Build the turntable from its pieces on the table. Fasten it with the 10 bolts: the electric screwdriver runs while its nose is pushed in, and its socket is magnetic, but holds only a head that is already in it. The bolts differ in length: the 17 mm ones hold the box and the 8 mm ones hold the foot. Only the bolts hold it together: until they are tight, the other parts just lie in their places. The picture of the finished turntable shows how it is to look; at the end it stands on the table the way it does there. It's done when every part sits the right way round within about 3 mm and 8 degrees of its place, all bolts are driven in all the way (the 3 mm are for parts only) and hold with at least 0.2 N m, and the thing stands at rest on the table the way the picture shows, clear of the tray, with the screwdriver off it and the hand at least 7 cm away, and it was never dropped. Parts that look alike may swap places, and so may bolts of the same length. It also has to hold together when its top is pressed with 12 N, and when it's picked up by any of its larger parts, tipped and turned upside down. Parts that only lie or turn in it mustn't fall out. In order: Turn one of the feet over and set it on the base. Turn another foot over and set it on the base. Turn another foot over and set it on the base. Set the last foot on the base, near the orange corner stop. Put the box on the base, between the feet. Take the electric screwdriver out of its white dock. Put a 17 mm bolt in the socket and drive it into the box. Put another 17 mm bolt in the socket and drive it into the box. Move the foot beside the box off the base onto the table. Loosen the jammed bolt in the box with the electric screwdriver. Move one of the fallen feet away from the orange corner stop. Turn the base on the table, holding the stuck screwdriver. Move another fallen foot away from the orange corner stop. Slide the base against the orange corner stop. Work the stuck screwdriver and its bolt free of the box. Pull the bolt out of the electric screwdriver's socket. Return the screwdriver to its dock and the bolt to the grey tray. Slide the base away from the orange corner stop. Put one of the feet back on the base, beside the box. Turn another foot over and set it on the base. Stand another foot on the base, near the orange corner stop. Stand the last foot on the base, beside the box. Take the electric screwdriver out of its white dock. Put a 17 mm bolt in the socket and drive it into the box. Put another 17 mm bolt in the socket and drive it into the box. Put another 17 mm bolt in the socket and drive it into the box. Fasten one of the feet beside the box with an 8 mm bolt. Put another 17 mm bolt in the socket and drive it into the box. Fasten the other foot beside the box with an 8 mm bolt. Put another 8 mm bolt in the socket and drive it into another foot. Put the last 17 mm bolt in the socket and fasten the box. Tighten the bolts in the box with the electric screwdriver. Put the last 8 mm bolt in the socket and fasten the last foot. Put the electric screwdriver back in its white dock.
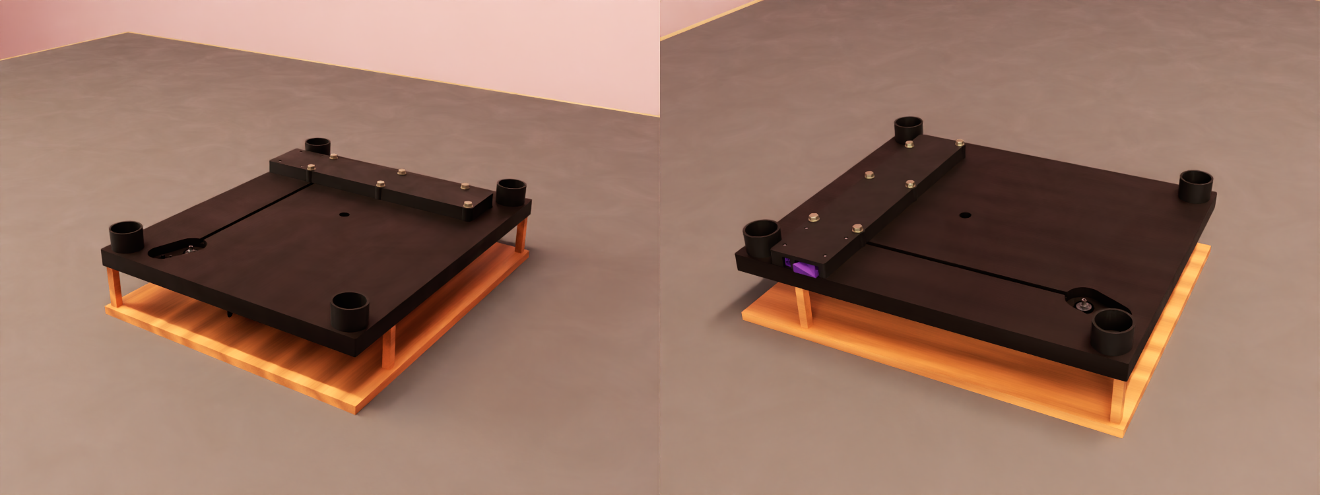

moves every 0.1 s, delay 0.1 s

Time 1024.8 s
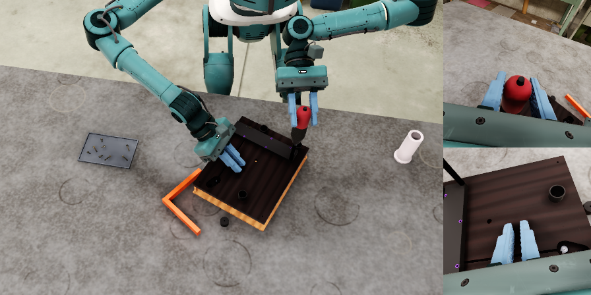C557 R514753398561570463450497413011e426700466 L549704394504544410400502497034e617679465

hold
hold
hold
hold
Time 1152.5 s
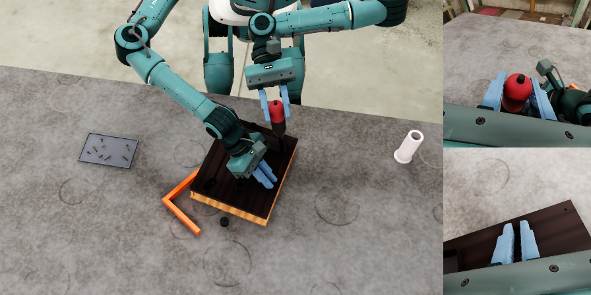C557 R534753386559572463449498414011e446701454 L535706399515543411403522495034e598676461

hold
hold
hold
hold
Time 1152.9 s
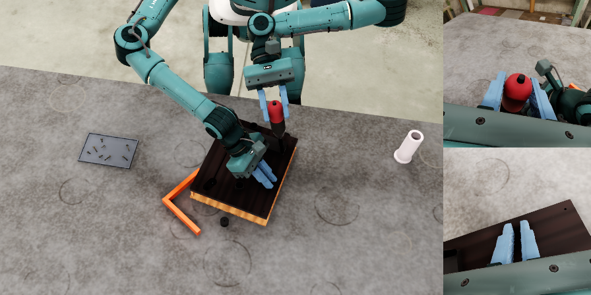C557 R534753386559572463449498414012e446701454 L534706399514543411403522495034e598676461

hold
hold
hold
hold
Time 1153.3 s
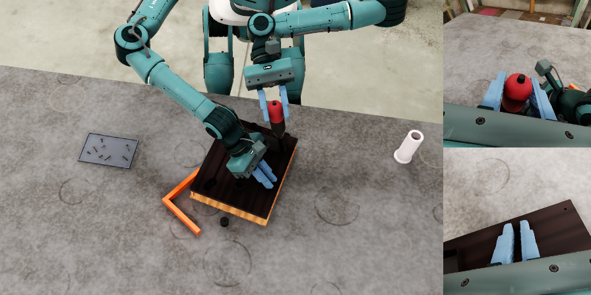C557 R534753386559572463449498414011e446701454 L534706399515543411403522494034e597676461

hold
hold
hold
hold
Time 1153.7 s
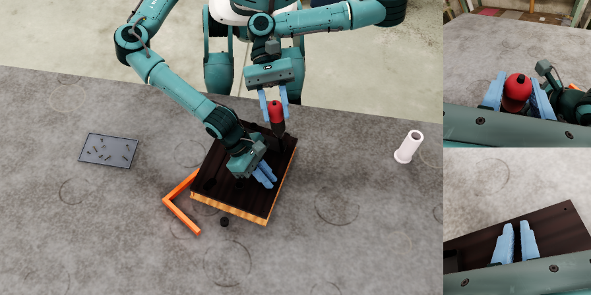C557 R534753386559572463449497414012e446701454 L534706399515543411403522495034e597676461

hold
hold
hold
hold
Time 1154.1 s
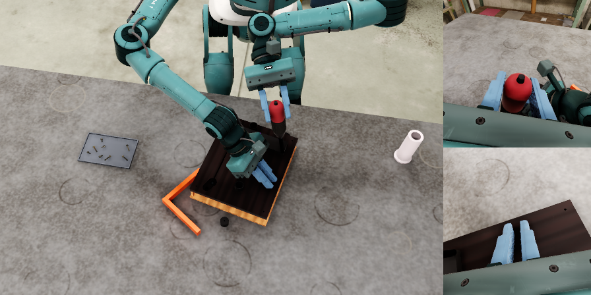C557 R534753386559572463449498414011e446701454 L535706399515543411403522494034e598676461

hold
R499500497500500499500 L501500496500498499500
L503500497500498499500
R499501498
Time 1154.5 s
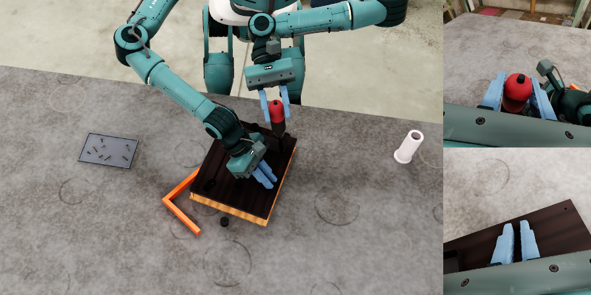C557 R533752386560571463449498414011e445701454 L536705399517542411403521491035e599676461

L495504500501501497500
hold
hold
hold
